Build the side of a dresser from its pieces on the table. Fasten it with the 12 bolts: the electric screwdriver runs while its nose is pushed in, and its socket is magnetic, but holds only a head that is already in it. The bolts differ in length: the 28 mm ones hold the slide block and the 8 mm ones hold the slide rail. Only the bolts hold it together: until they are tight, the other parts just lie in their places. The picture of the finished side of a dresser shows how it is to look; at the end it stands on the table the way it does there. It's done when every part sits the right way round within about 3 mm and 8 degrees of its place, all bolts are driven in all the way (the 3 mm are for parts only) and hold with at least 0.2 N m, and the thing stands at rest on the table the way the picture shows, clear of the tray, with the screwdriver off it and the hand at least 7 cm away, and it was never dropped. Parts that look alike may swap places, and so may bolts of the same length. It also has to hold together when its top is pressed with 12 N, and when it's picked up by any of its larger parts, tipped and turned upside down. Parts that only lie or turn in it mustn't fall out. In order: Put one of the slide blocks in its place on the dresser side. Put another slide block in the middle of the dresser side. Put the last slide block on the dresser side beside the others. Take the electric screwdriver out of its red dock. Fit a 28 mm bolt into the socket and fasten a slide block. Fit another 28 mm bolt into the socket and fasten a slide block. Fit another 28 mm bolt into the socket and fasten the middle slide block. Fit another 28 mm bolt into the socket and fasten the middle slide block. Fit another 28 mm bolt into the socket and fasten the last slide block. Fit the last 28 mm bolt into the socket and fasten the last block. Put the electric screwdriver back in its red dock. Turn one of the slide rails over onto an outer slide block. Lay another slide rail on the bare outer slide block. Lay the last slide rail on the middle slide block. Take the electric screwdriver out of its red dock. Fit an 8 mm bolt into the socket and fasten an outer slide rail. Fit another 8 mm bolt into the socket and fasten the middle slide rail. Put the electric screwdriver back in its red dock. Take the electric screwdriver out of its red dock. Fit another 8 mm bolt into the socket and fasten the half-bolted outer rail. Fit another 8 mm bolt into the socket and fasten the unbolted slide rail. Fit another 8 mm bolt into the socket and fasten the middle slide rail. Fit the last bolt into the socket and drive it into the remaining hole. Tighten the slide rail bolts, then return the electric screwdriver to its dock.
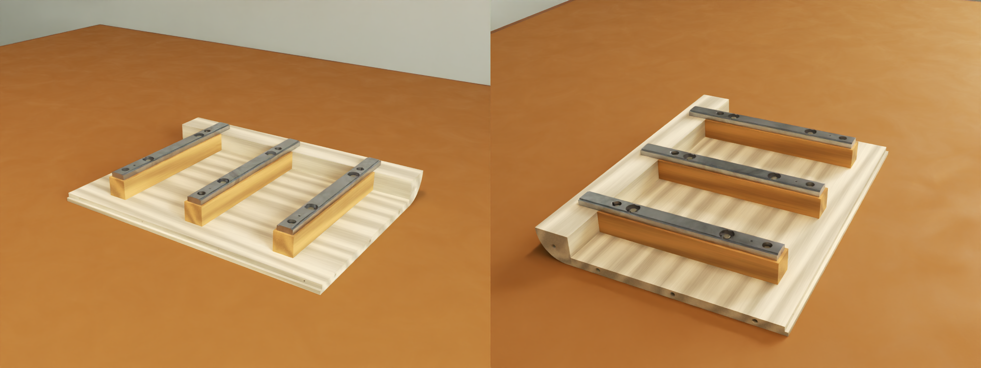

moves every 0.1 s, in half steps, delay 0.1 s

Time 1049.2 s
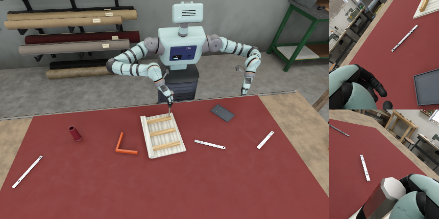C549 R512697442519598512548501412024t509519604i519558606m503553605e424666485 L632704465500600500521500598002t514472591i515449592m505464563e668680553

R500494504494500508500t503515496
R501492503496500509500
R499494502497500507500i498487496
R499494502494500508500
R499494502494500508500
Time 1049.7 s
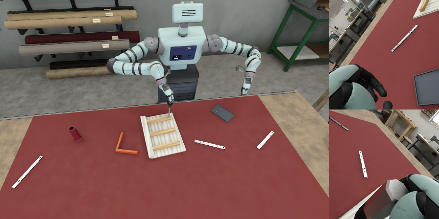C549 R512696442511599507548501412024t509519604i519558606m504553606e426665484 L632704465500600500521500598002t514472591i515449592m505464563e668679553

R501494503494500508500
R500494504495500506500
R498494504497500507500
R499494502498500505500
R499494502498500504500
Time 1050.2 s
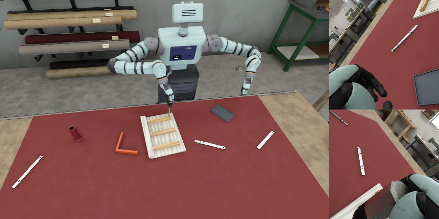C549 R512696442504600503548501412024t510519604i518559605m504553605e428664482 L632704465500600500521500598002t514472591i515449592m505464563e668679553

R499494502
hold
hold
hold
hold
hold
hold
Rt502515496
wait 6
Rt501515497
hold
Rt501515496i500487497
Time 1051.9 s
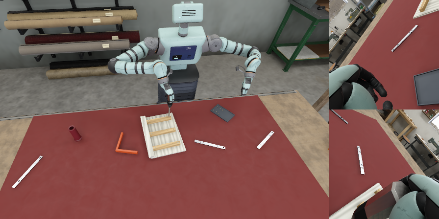C549 R512696442502600502547501412024t510519604i518559605m504553605e428663481 L632704465500600500521500598002t514472591i515449592m505464563e668680553

hold
hold
hold
hold
hold
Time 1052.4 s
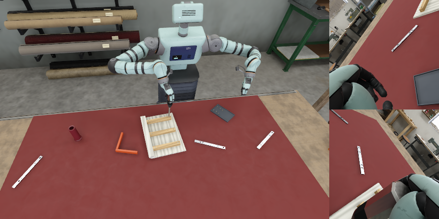C549 R512696442502600502547501412024t509520604i519559606m504554605e428663481 L632704465500600500521500598002t514472591i515449592m505464563e668680553

hold
hold
Rt503514496
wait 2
R498498504
R498504504
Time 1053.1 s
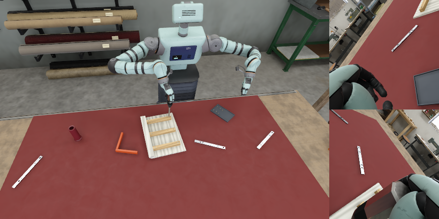C549 R512696442502600502547501412024t509519604i519559606m504554605e428663481 L632704465500600500521500598002t514472591i515449592m505464563e668680553

R499508502
R499510502
R499512502
R497512501
R497512503t503514497
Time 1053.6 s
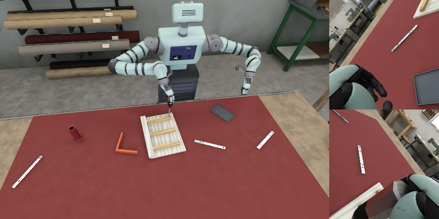C549 R512698442502600502548500412024t509520603i519559606m504554605e428665481 L632704466500600500521500598002t514472591i515449592m505464563e668680553

R497514503
R497516503
R497516501t504514497
R497518501t505514497m500496498
hold
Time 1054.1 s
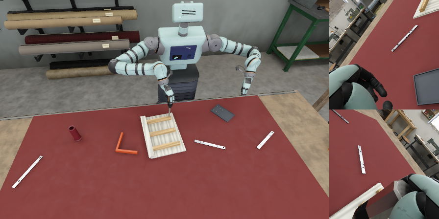C549 R513699442503600501548500412024t509520603i519559606m504553605e428665481 L632704466500600500521500598002t514472591i515449592m505464563e668680552

R495518502
R495518502
R497518501
R497520501
hold
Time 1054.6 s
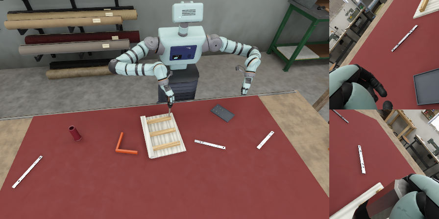C549 R513700442503600501548500412023t510520603i519559606m504553604e428666481 L632704466500600500521500598002t514472591i515449592m505464563e668680552

hold
R495520502
hold
R497520503
hold
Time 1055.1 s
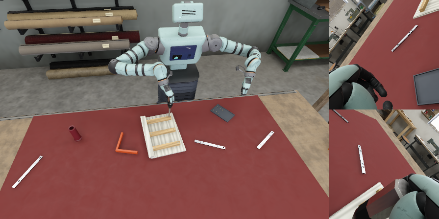C549 R512700442503600501548499412023t510520603i519559606m504553604e428666482 L632704466500600500521500598002t514472591i515449592m505464563e668680552

R497522501
hold
hold
hold
hold
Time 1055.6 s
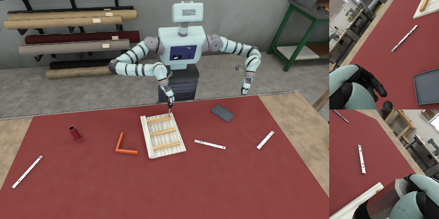C549 R513700442503600501548499412023t510520603i519559606m504553604e428666481 L632704466500600500521500598002t514472591i515449592m505464563e668680552

R497522503
hold
hold
hold
R495522502
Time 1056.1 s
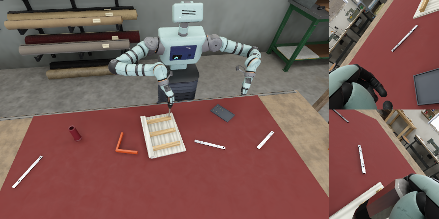C549 R513700442503600501548499412023t510520603i519559606m504553604e428666482 L632704466500600500521500598002t514472591i515449592m505464563e668680552

hold
hold
hold
hold
R497522503
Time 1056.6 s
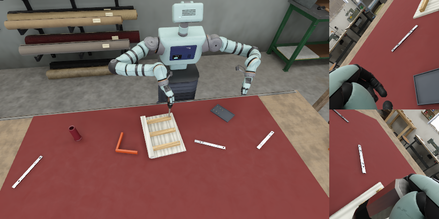C549 R512700442503600501548499412023t510520603i519559606m504553604e428666482 L632704466500600500521500598002t514472591i515449592m505464563e668680552

hold
hold
R497522501
hold
R497524503
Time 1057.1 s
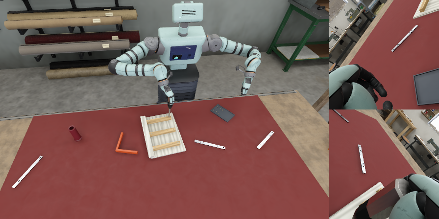C549 R513701442503600501548499412023t510520603i519559606m504553604e428667482 L632704466500600500521500598002t514472591i515449592m505464563e668680552

hold
hold
hold
hold
hold
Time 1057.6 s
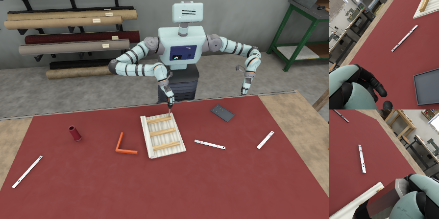C549 R513701442503600501548499412023t510520603i519559606m504553604e428667482 L632704466500600500521500598002t514472591i515449592m505464563e668680552

hold
hold
hold
R495522502t506512498m500496499
hold
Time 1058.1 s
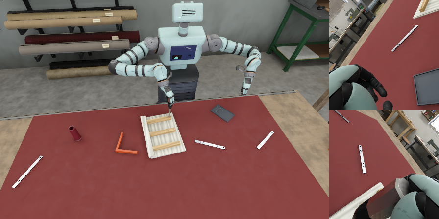C549 R513701441503600500548499412019t505524602i519558606m504552604e428667482 L632704466500600500521500598002t514472591i515449592m505464563e668680552

hold
R498522504504500502500t507510498
R498524504
hold
hold
hold
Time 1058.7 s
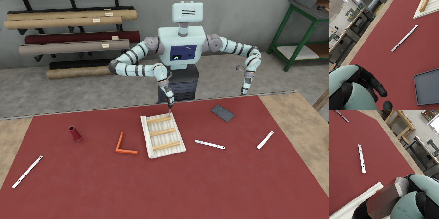C549 R512701441502600500548499412019t507523603i519558606m504551604e428667482 L632704466500600500521500598002t514472591i515449592m505464563e668680552

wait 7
Re497480501
hold
hold
hold
hold
hold
hold
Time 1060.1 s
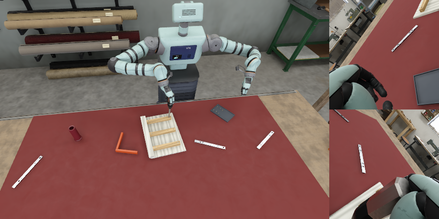C549 R512701441502600500548499412019t507523603i519558606m504551604e428663482 L632704466500600500521500598002t514472591i515449592m505464563e668680552

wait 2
Rt505508498i499490497
Rt502503500i499496499m500499500
Rt500499500i500501500m500501500
Rt500499500i500501500
Rt501498500i500502500m500502500
Rt501498500i500502500m500503500
Rt502495500i500505499m500507500
Rt504494502i500503500m500509501
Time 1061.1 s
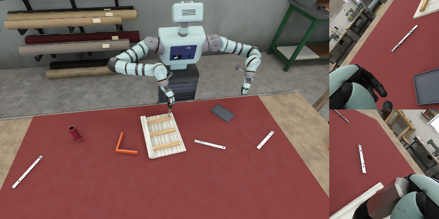C549 R513701442503600500548499412025t506520603i519561606m504553604e428663482 L632704466500600500521500598002t514472591i515449592m505464563e668680552

Rt506493502i499501500
Rt507494502
Rt506496501m500502500
R497526503506500496500
R500526504509500491500t502500500m500501500
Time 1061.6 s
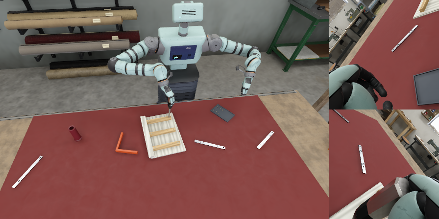C549 R513701442503600500548499412039t514511605i518563606m504562605e428663482 L632704466500600500521500598002t514472591i515449592m505464563e668680552

R498524504508500493500t501501500
R497524503t499501500i500497500m500498501
Rt498501500i500494500m500495501
Rm500495500
Rt498501500i500494500m500494500
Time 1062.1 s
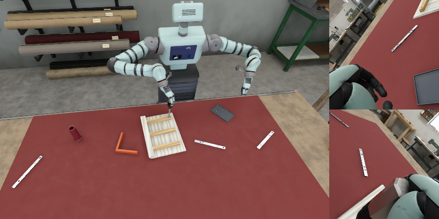C549 R513701442509600503548498412038t514511605i518561606m504561606e427664483 L632704466500600500521500598002t514472591i515449592m505464563e668680552

Ri500499500m500494500
R497520503m500494500
R497516501t500502499i500497499m500498499
R498510499507500503500t501510499i499491498m500497498
R500502496509500504500t501519496i499485496m500494497
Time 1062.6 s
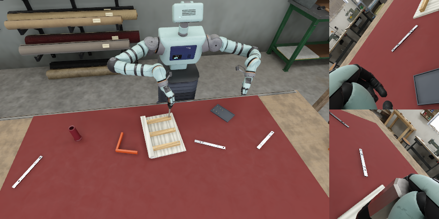C549 R514701442509600503548498412033t513512605i518559606m503555606e427664483 L632704466500600500521500598002t514472591i515449592m505464563e668680552

R506498487513500506500t502524494i499481494m500491496
R512500479519500511500t501520495i499481494m500491496
R517506472525500513500t502522494i499479493m501489496
R520506465528500515500
R519508463529500518500
